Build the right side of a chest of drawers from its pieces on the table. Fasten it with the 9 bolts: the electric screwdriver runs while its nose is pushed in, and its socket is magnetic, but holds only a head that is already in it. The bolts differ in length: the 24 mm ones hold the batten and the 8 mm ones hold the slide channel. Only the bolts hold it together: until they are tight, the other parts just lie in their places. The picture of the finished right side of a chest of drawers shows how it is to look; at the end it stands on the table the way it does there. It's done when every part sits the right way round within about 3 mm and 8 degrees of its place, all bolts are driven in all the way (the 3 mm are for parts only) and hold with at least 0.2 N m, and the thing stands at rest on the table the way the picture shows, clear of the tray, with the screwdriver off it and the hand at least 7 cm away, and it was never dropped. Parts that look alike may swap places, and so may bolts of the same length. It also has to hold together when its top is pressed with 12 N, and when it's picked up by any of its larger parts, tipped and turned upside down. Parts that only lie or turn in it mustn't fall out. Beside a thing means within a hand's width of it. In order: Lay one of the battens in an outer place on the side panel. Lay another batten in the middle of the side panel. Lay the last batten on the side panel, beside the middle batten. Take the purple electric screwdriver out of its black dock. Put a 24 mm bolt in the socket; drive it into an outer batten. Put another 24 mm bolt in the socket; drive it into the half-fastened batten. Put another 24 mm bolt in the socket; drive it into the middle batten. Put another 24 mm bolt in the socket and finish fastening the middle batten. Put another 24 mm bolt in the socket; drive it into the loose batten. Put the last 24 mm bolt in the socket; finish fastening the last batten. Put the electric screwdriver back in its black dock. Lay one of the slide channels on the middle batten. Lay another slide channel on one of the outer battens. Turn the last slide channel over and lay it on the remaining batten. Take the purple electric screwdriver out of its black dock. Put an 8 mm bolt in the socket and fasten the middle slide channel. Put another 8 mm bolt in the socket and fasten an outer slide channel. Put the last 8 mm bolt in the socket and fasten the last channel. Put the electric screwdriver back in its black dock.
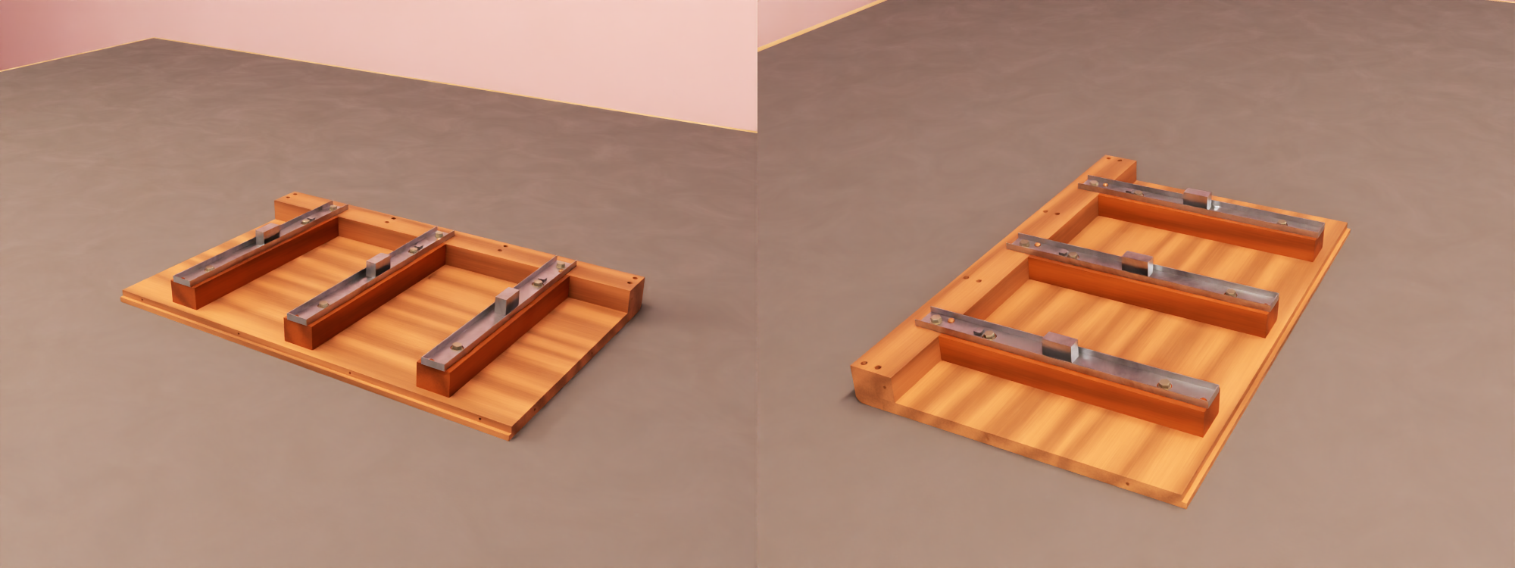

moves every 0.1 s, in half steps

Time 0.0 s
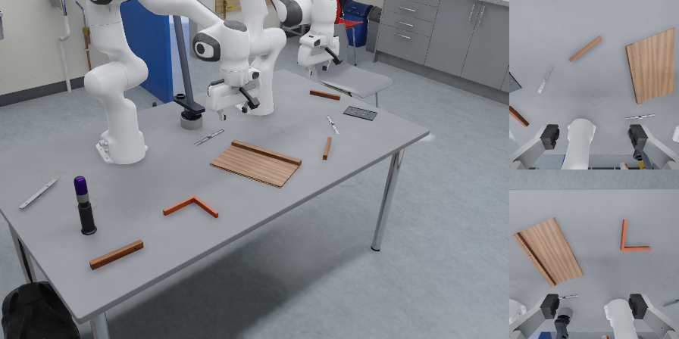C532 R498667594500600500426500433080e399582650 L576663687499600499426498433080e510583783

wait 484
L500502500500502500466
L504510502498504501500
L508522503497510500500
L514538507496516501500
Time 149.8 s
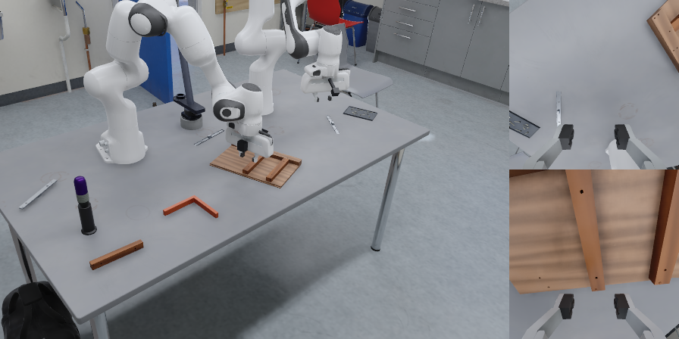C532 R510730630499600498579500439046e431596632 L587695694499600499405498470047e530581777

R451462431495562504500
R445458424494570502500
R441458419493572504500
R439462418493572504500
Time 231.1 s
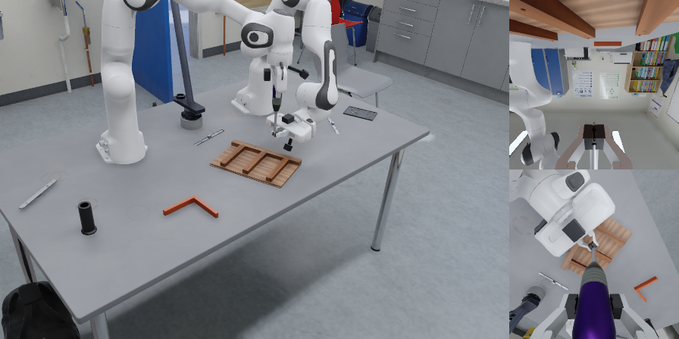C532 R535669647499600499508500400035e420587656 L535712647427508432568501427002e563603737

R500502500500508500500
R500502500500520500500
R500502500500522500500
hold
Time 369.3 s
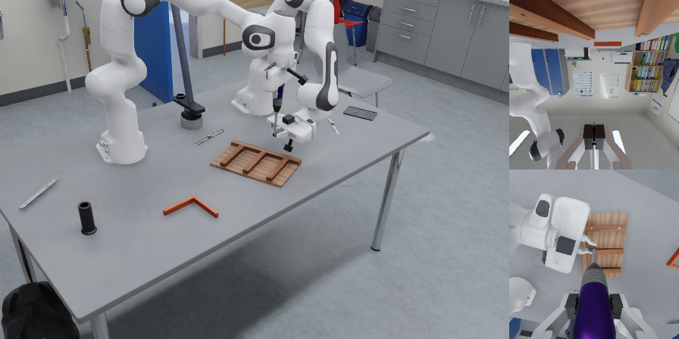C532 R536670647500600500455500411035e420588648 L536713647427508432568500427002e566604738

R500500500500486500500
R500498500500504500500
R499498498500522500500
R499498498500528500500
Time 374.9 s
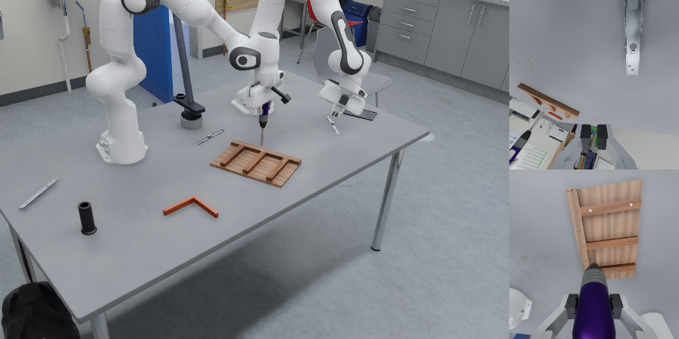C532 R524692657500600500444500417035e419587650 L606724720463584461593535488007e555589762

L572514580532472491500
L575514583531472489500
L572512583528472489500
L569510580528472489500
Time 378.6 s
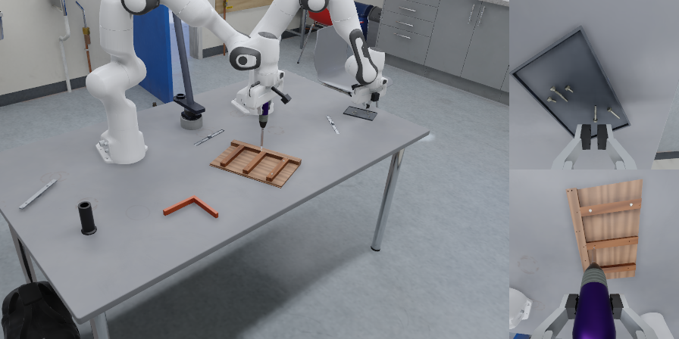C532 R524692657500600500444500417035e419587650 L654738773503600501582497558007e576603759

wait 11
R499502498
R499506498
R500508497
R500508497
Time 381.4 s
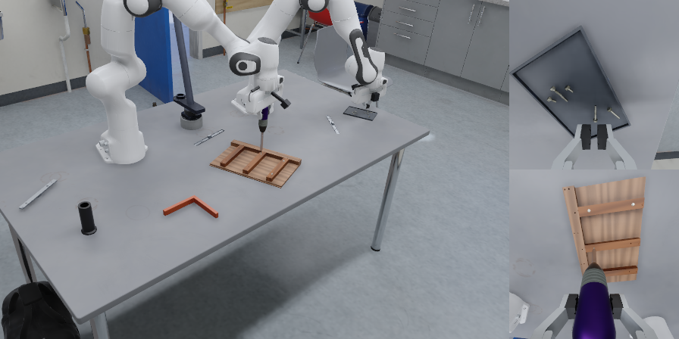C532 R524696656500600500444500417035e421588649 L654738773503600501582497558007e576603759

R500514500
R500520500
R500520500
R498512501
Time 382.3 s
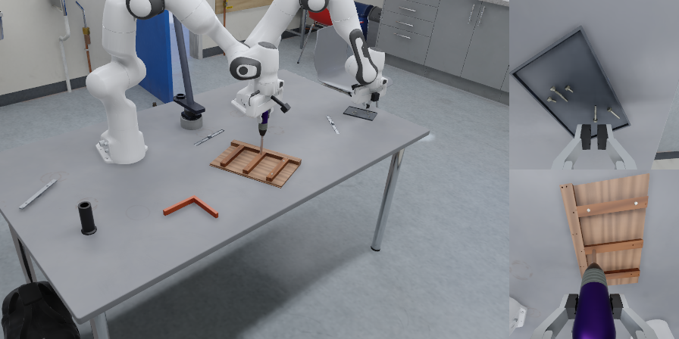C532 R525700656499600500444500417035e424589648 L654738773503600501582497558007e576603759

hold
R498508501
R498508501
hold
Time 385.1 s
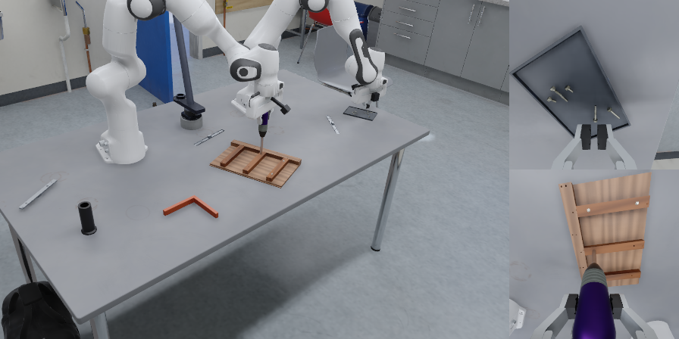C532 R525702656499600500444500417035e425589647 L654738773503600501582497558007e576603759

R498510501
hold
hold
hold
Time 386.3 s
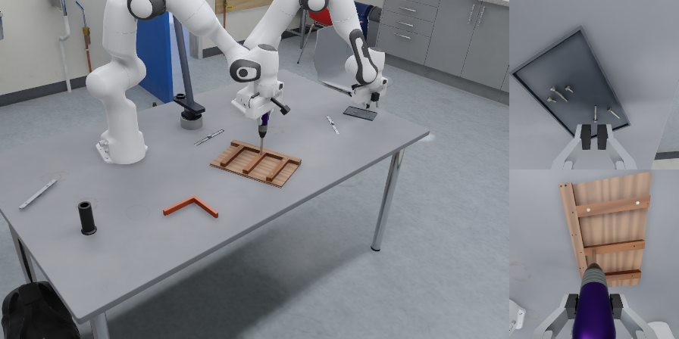C532 R525702656499600500444500417035e425589647 L654738773503600501582497558007e576603759

hold
hold
hold
hold
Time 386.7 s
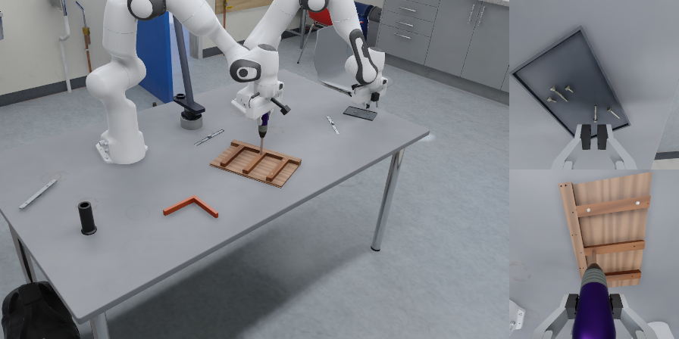C532 R525702656499600500444500417035e425590647 L654738773503600501582497558007e576603759

hold
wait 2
Re505500515
hold
hold
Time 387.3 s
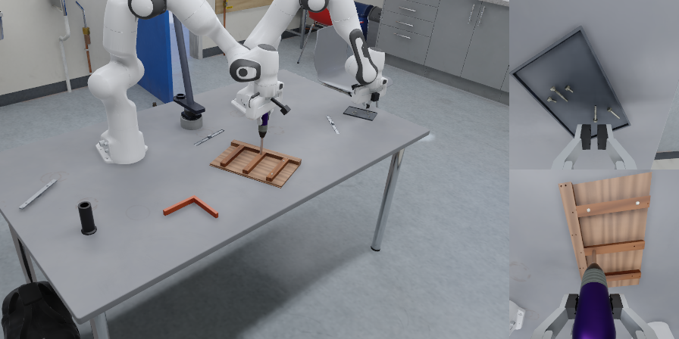C532 R525702656499600500444500417035e425589649 L654738773503600501582497558007e576603759

hold
hold
hold
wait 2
R497502500
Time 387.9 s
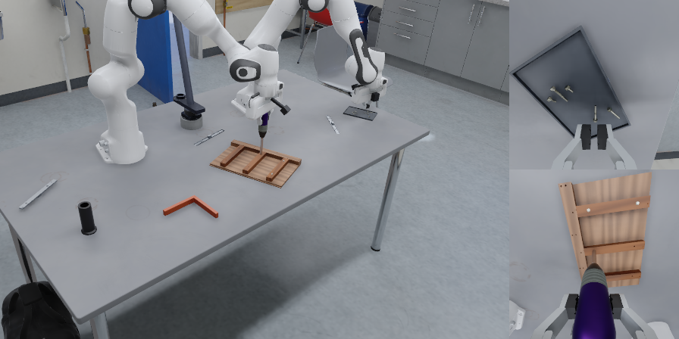C532 R525702656499600500444500417035e425589649 L654738773503600501582497558007e576603759

R497496500
R500496500
R499500498
R502500493506500500500
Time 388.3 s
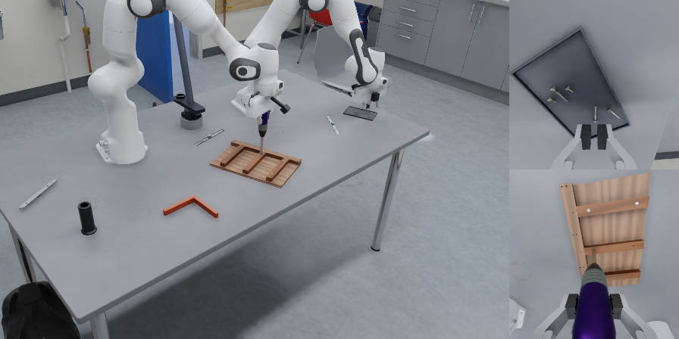C532 R524701656500600501444500417035e424589649 L654738773502600501582497558007e576603759

R503500485511500501500
R504500478517500504500
R505502475518500503500
R505502472521500503500
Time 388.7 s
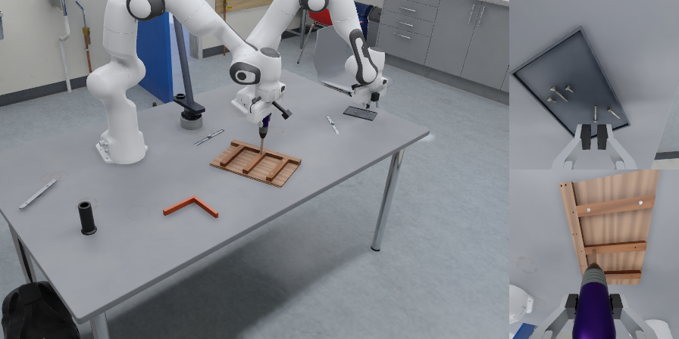C532 R525701652498599512445509417035e425590646 L654738773502600501582497558007e576603759

R504504470521502503500
R505506469520502504500
R506506471520502504500
R505506472518500503500
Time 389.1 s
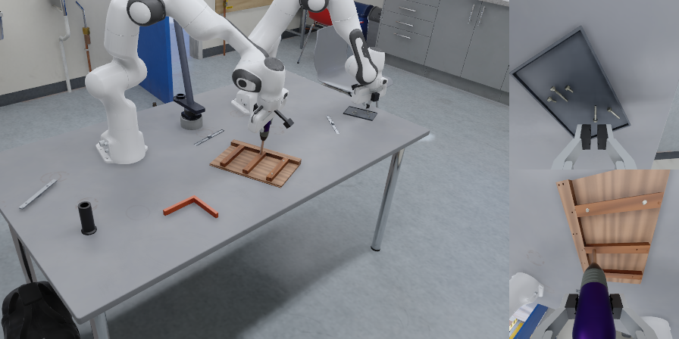C532 R526703645494595530444522420035e428592641 L654738773502600501582497558007e576603758

R504506478514500501500
R503504485508500501500
R502502487504502502500
R502494490
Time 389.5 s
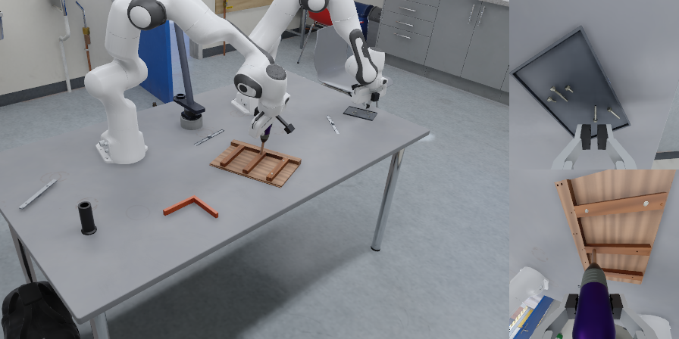C532 R527703642493592537443527422035e430594638 L654738773502600501582497558007e576603758

R502486490
R502472490
R501464486
R503462485
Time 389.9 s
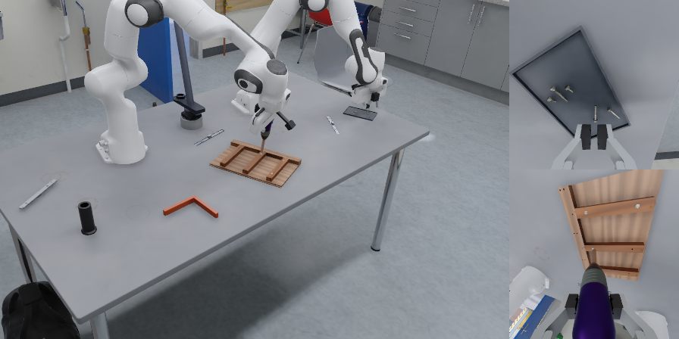C532 R527699639493593536443526422035e428593638 L654738773502600501582497558007e576603759

R504472489
R503484495
hold
R498498501
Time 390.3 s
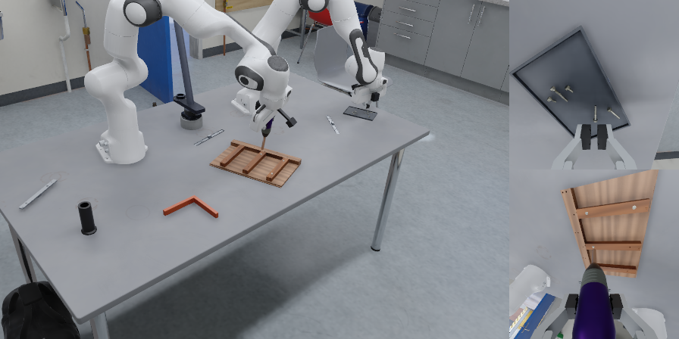C532 R528695638493593536443526422035e427592638 L654738773502600501582497558007e576603759

hold
R500498500
hold
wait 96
L502504499
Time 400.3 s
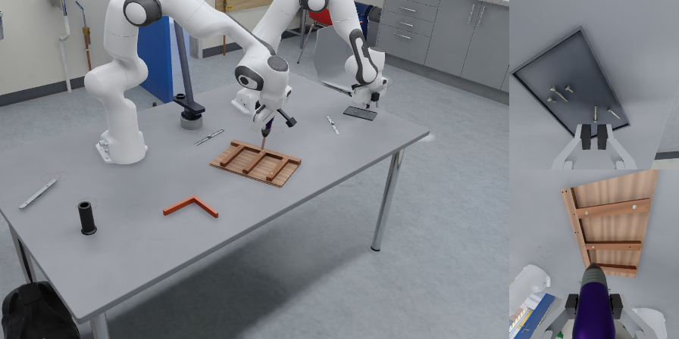C532 R528695638493593536443526422035e427592638 L654738773503600501582497558007e576603759

L502510499
L502518499500500503500
L503522500
L503522500
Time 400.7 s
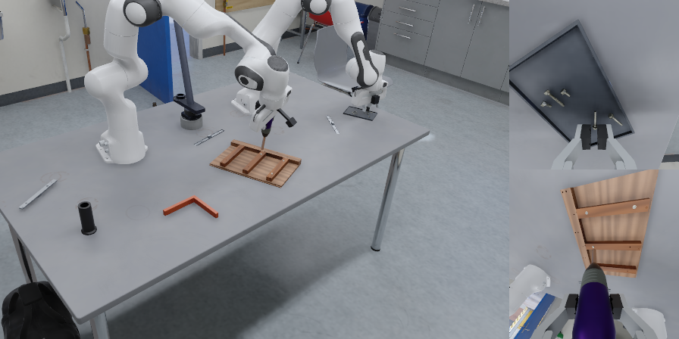C532 R528695638493593536443526422035e427592638 L654741773501600501582498558007e579605758

L503516500
L500512500
L500508500
L500506500
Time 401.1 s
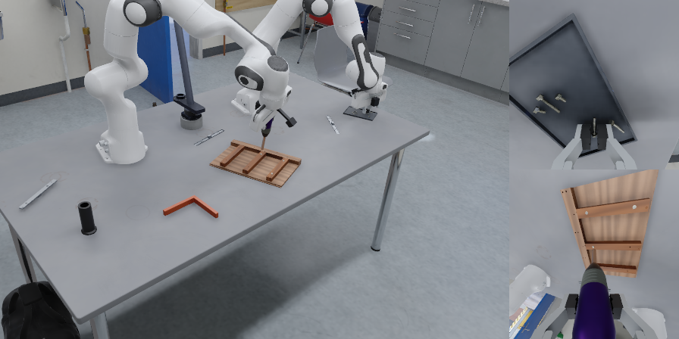C532 R528695638493593536443526422035e427592638 L654744773501600501582498558007e580607758

L500506500
L500506500
L498506501
L500504500
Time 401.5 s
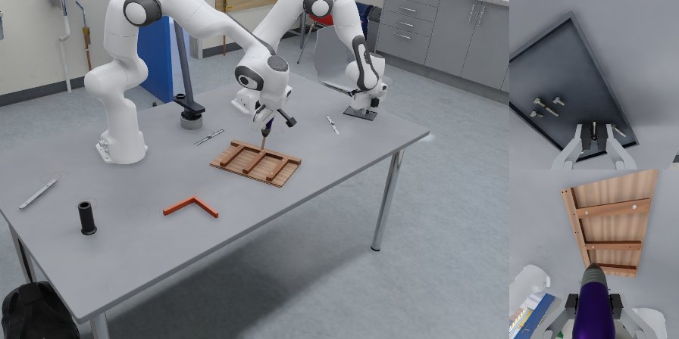C532 R528695638493593536443526422035e427592638 L654745773501600501582498558007e581608758

hold
hold
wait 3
Le498506476
L500500500500500500497
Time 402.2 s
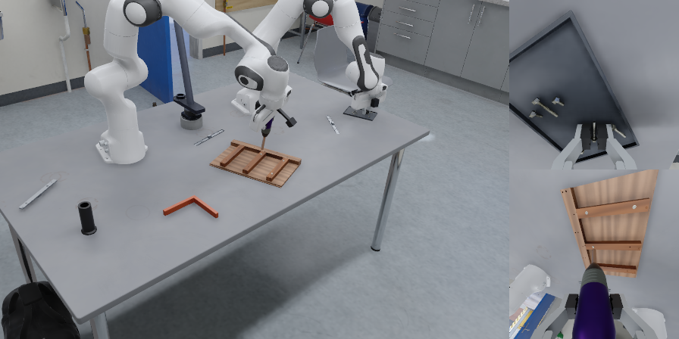C532 R528695638493593536443526422035e427592638 L654745773501600501582498558007e581609756

hold
L500502503
hold
hold
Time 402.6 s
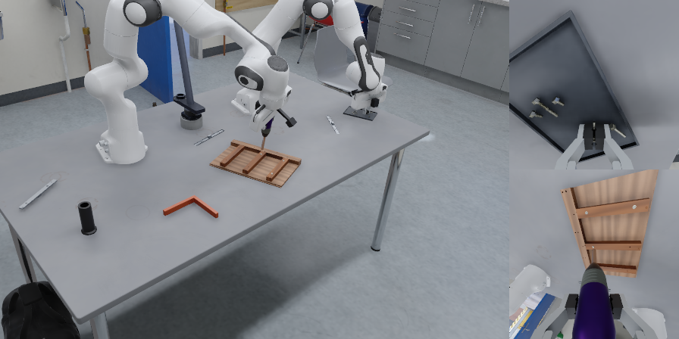C532 R528695638493593536443526422035e427592638 L654745773502600501582498558002e581609755

L499502498500500500497
hold
hold
L500502500500500500504
hold
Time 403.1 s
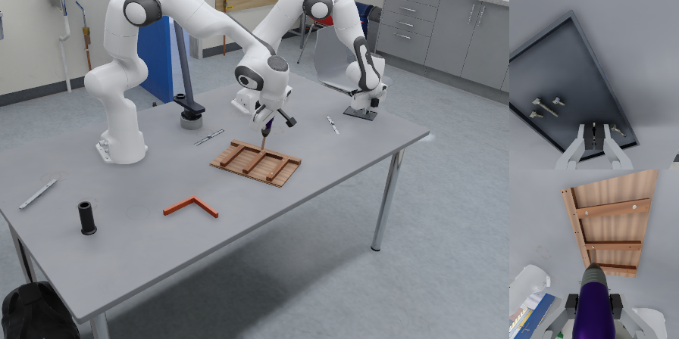C532 R528695638493593536443526422035e427592638 L654745773502600501582498558002e581609755

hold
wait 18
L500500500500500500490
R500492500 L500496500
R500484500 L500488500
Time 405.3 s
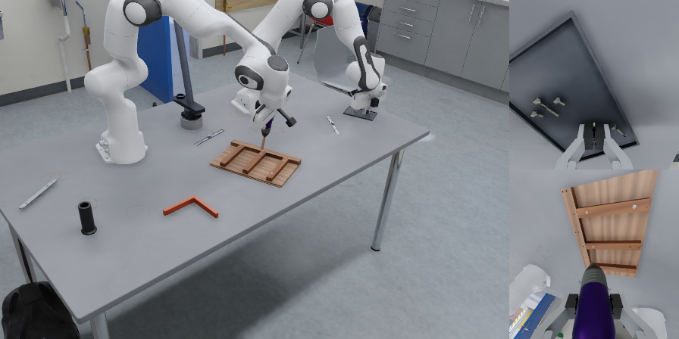C532 R528695638493593536443526422035e427592639 L654745773502600501582498558002e581609755

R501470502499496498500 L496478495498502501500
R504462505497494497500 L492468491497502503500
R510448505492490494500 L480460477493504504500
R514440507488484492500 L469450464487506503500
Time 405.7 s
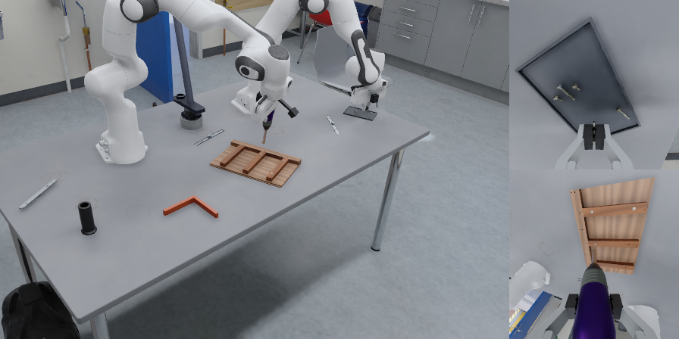C532 R529686639494594532449525418035e424590641 L651738770500600497583502556003e576604756

R518432511484478490500 L454446447480510504500
R520434514478474490500 L442446436474514507500
R522434516477472488500 L436446426470516508500
R521434519478472490500 L432444421467518505500
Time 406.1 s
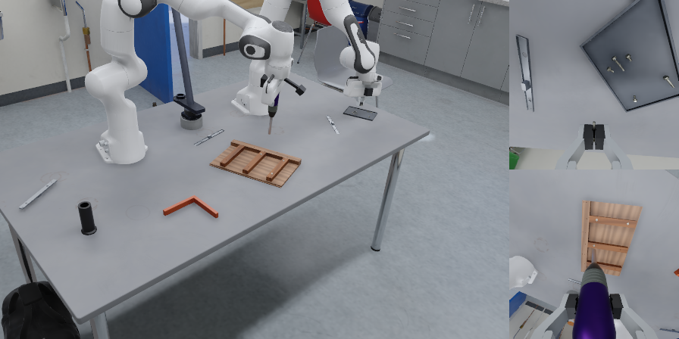C532 R533672642497599517467515407035e421588645 L639726756496598479588514546002e564594761

R520440517478474493500 L432450421467518505500
R520448517479476494500 L432460427468518506500
R517464514483480496500 L430468425468520506500
R512480508489486496500 L429472421468524506500
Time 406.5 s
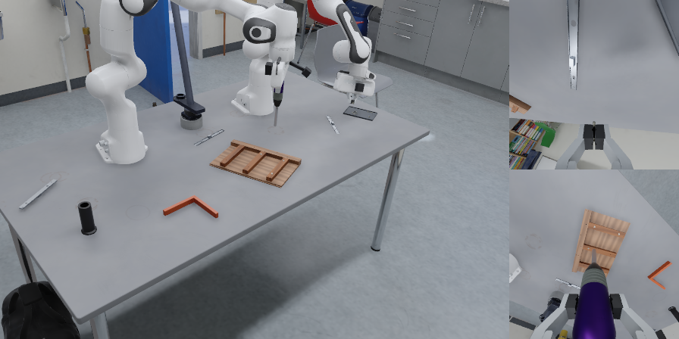C532 R536663645499600502483502401035e420587648 L625718740489590459593524528002e553587766

R507494505493490498500 L427482415468526506500
R505502503 L426492414471526506500
R503502503499498498500 L424496412471528506500
R500500500 L424496412472528508500
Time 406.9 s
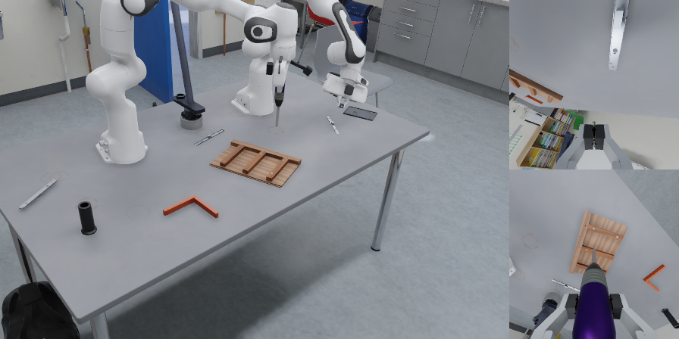C532 R537663646500600500487500401035e420587648 L609716723476580445595531504002e548586766

L426496414472528508500
L428496420474526507500
R500500500 L425498419473526505500
L421500420471524506500
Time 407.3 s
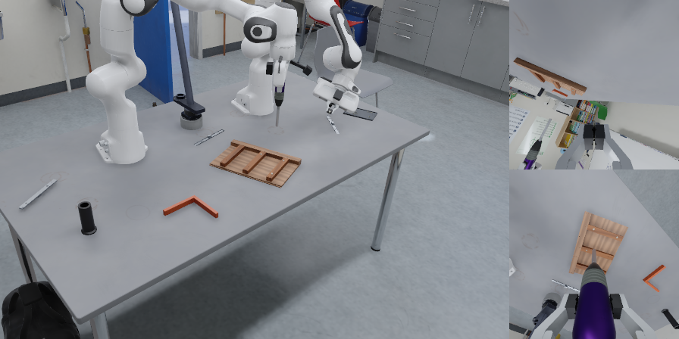C532 R537663646500600500487500401035e420587648 L594715706462567437592533479002e548586762

L417502419471526506500
L418500420471524506500
L418498420468524506500
L418496423468522506500
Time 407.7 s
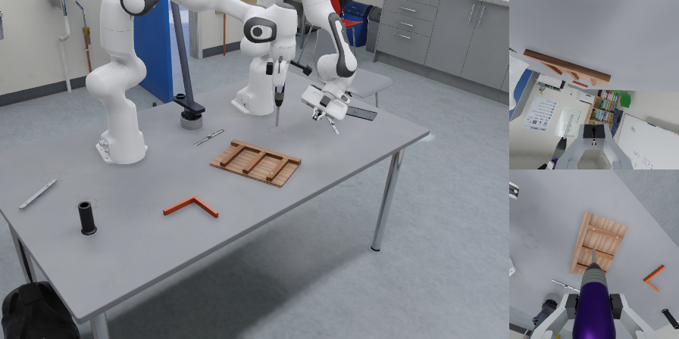C532 R537664646500600500487500401035e420587648 L577715689448552432585530457002e549588756

L418496423470522505500
L422494425470520505500
L423494423468518506500
L422494422467516505500
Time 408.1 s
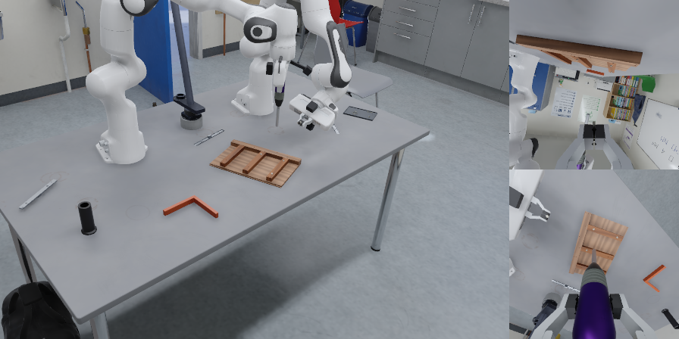C532 R537664646500600500487500401035e420587648 L563714675437537431578522441002e552591749

L420492416466516503500
L421490415464514504500
L425492419467510505500
L430496425473508505500
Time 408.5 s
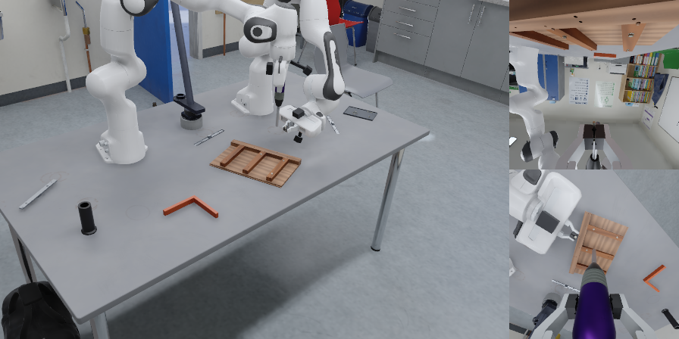C532 R537664646500600500487500401035e420587648 L546713658430519432571508430002e555596740

L441496438480504504500
L457498453484502503500
L473500468
L484504482496500501500
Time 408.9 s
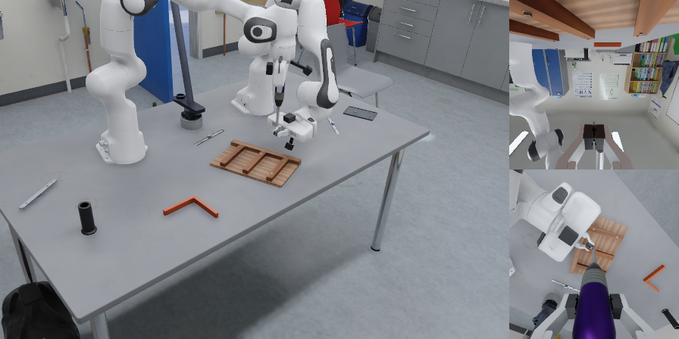C532 R537664646500600500487500401035e420587648 L537712648427509432568501427002e556601734

L492502491
L496502498500500500500
L499500498
hold
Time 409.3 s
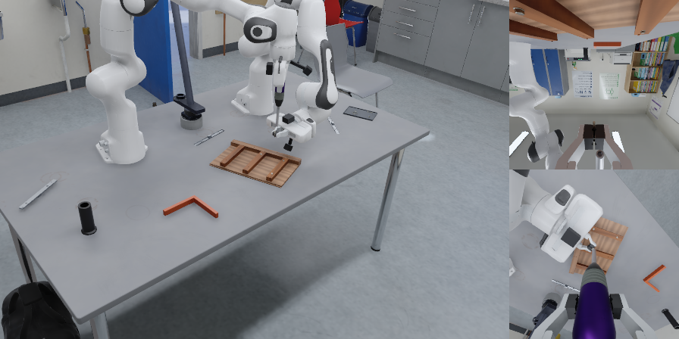C532 R537664646500600500487500401035e420587648 L536712647427509432568500427002e556601733

hold
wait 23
R498504501
R495510504500502500500
R494514505
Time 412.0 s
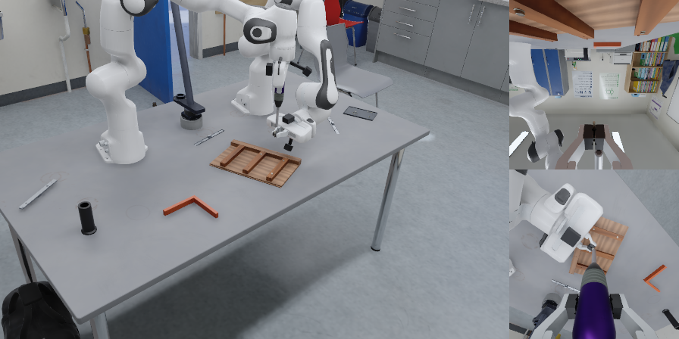C532 R537665646500600500486500401035e420587648 L536712647427509432568501427002e556601733

R494514505
R495516504
R497516503
R498512501
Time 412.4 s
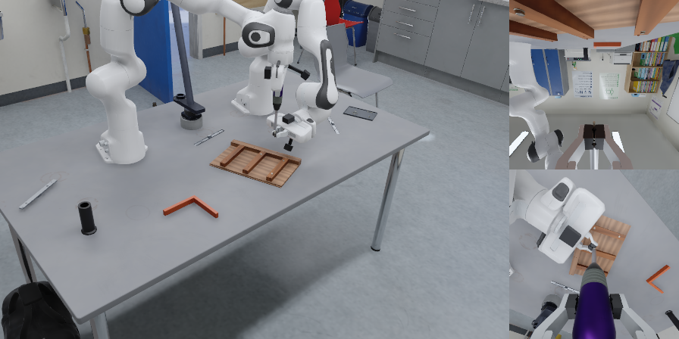C532 R536668647500600500486500401035e420587649 L536712647427509432568501427002e556601733

R500506500
R500504500
R500502500500496500500
R500500500500486500500
